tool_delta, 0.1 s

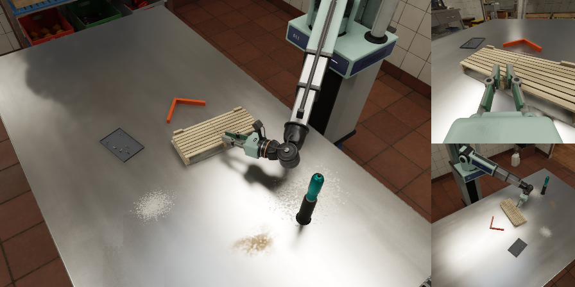R 40 915 840, -85 15 51, 52 2 86, 13. Base. Camera 987, 0 75 66, 100 0 0

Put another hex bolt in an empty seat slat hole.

R518499502
